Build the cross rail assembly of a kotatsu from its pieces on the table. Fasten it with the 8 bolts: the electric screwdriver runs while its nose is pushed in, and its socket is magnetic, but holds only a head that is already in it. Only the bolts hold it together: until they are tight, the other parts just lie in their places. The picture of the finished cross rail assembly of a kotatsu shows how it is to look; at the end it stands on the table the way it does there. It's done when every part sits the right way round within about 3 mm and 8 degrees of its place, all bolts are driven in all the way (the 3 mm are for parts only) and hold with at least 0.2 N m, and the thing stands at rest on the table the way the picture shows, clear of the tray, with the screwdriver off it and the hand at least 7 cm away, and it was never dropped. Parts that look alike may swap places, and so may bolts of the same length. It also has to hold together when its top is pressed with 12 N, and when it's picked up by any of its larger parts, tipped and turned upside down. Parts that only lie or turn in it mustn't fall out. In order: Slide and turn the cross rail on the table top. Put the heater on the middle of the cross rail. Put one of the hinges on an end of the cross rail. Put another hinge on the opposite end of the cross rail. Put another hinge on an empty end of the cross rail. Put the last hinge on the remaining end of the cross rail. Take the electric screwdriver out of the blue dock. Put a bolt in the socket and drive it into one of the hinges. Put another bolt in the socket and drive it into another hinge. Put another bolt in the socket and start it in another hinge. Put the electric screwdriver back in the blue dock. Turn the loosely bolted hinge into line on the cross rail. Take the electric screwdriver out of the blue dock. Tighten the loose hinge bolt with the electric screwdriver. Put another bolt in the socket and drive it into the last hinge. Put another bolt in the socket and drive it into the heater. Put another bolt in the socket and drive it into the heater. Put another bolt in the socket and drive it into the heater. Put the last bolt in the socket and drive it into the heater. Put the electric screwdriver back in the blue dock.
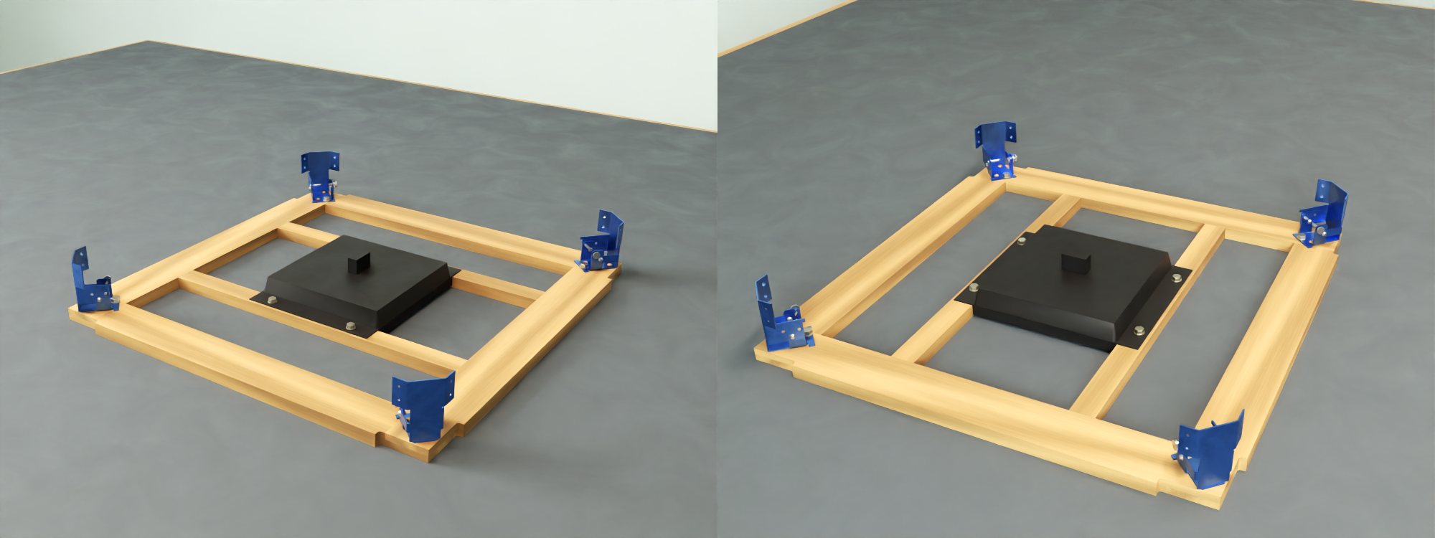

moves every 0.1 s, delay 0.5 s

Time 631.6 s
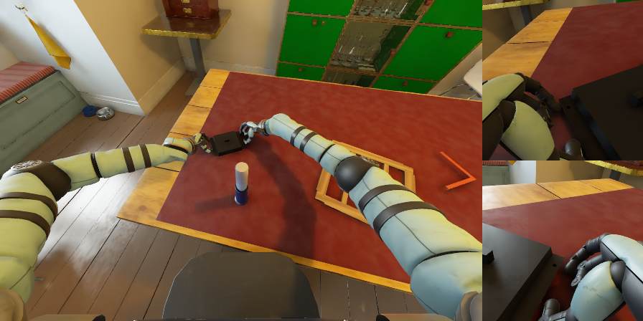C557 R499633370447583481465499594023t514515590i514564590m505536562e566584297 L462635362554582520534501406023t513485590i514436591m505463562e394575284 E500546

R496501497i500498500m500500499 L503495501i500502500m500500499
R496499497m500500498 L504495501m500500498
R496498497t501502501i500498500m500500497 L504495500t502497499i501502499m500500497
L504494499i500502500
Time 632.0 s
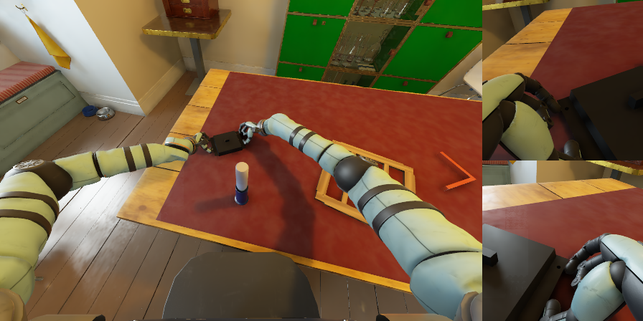C557 R498633370447583480465500594022t513515590i513564591m505536562e565584297 L463634362554582520534501406023t512485590i513436591m505463562e394575284 E500546

R497497496t502502500m500500497 L504494500m500500497
R497496496i500498500 L504493500
R497494497 L504492500
R497492496t501502500 L504491499
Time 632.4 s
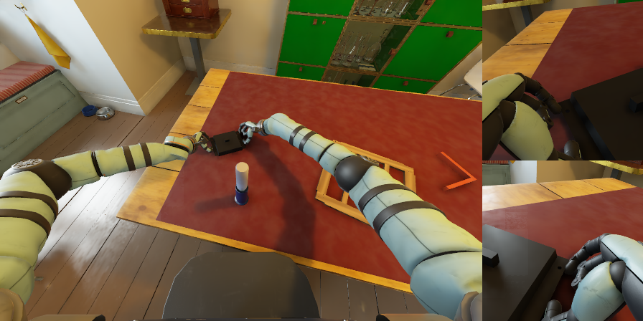C557 R498633369448583480465500594022t512515590i514563591m505536561e566584296 L463634362554582520534501406022t512485591i514437591m505463561e394574284 E500546

R497492496i500498500 L504490499
R497491496t502502500 L503490499
R497489496t502501499i500499500 L503490498
Rt502501499m500500501
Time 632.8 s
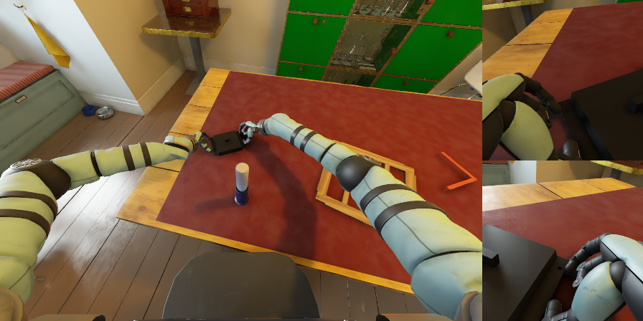C557 R498633369447583480465500594020t512516590i514562591m505537558e567583296 L463633362554582520534500406022t511484590i514437591m505463558e394573283 E500546

hold
Rm500500502
hold
Ri500500501m500500502
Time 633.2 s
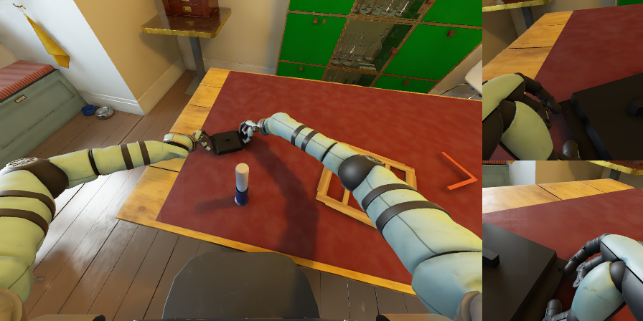C557 R498631368447583481465500594020t511517591i514562591m505536558e569583295 L463631361554582520534501406021t510484591i514438591m505463558e393572283 E500546

hold
hold
Rt502500499m500500501
hold
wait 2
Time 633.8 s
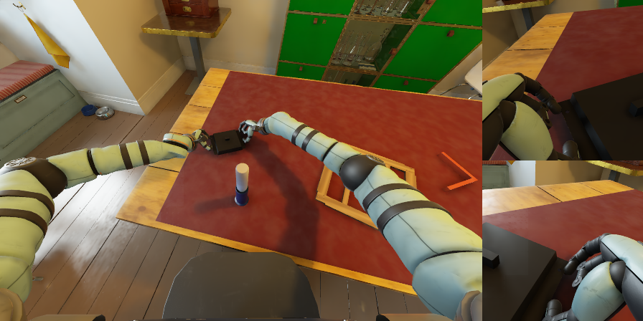C557 R498631368447583481465499594020t511517591i514562591m505536561e569583295 L463630361554582521534501406021t510484591i514438591m505463558e393572283 E500546

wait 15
R497492497 L503494499
R497491497 L503492499
R497488497500499499500 L503490498500501499500
R497485497 L503488497500500498500
R497482497499498498500 L503486498500500498500
R497480497499498498500 L503484498500501497500e501491504
R497477496500498498500 L503481498499500497500
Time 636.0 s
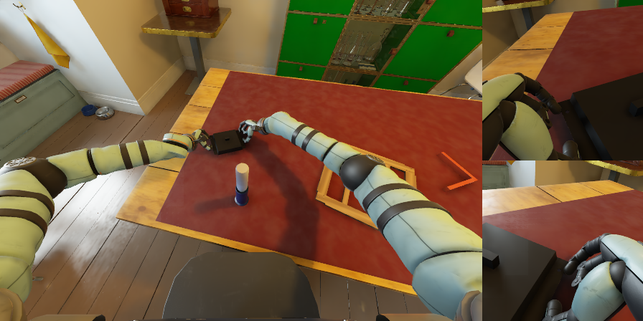C557 R498630368447583481465499594020t511517591i514562591m505536561e569583296 L463630361554582521534501406021t510484591i514438591m505463558e393572283 E500546

R497477495500498497500e501485507 L504481498499500497500
R501482494 L507485497
R505487492 L511490496
R507491493500500500500 L513493496500501499500
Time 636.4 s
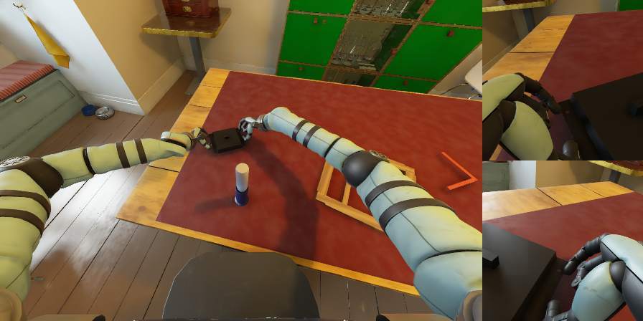C557 R498625369450584480465501594020t511516591i514561591m505536561e570580297 L463626361557580521535500406021t511484591i514438591m505463558e392570283 E500546

R506493494 L512494496
R503493494 L509495497
R500493495 L506495498
L505495498
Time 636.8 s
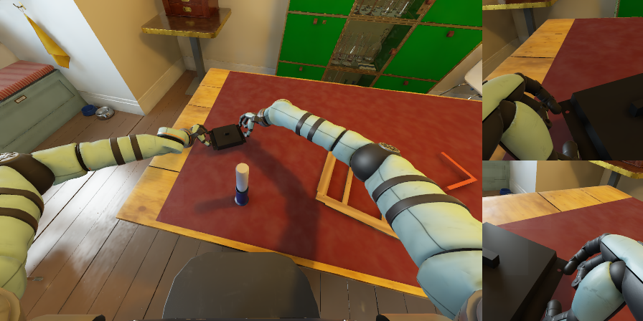C557 R500620368452586480464502593020t511517591i514562591m505536561e574575298 L465622360558579521536498407021t510484591i514438591m505463558e391568283 E500546

hold
hold
hold
hold
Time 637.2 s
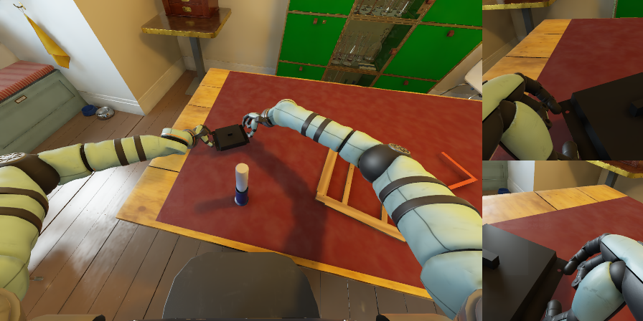C557 R502620367452586480465502594020t511517591i514562591m505536561e577575297 L467622360558578521535498406021t510484591i514438591m505463558e392569284 E500546

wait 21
B500500495
B499498482
B498496465
B498495451
B498494443
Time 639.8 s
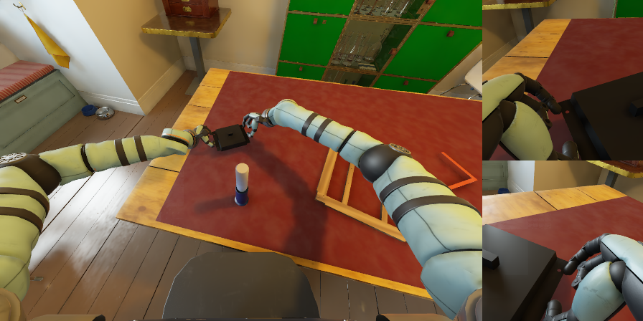C557 R502620367452586480465502594020t511517591i514562591m505536561e577575297 L467622360558578521535498406021t510484591i514438591m505463558e392569283 E500546

L505494499500501500500 B497494441
B497495446
B498496457
B499497474
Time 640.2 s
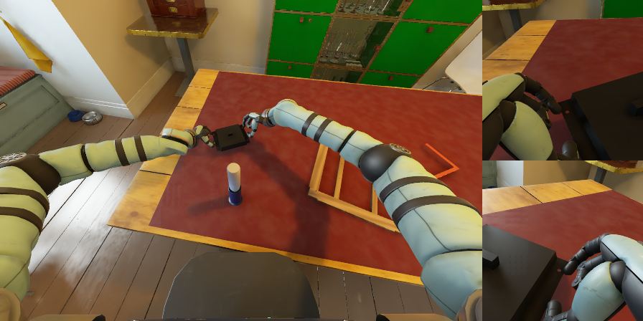C557 R503620367452586480465502594020t511517591i514562591m505536561e578575297 L468622360559578521535498406021t510484591i514438591m505463558e393569284 E500546

B499499488
B500498485
B500496470
B499495454
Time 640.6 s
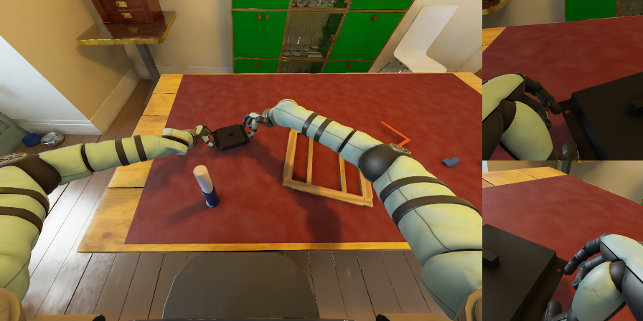C557 R502620367452585480465502594020t511517591i514562591m505536561e576575297 L467622360558579521535498406021t510484591i514438591m505463558e392569284 E500546

B499494444
B499493441
B499494445
B499495456
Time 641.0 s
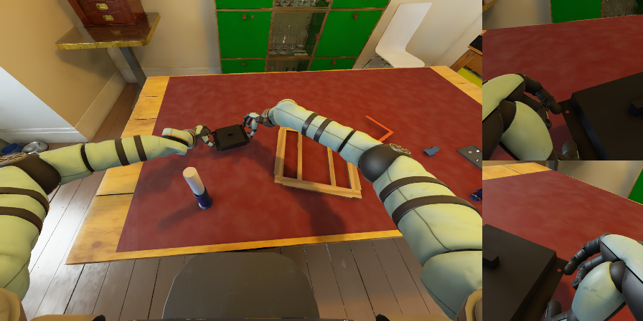C557 R503620367453586480465502594020t511517591i514562591m505536561e578575297 L468623360559578521535498406021t510484591i514438591m505463558e394569284 E500546

B499497471
B500499486
B500499487
B500497473
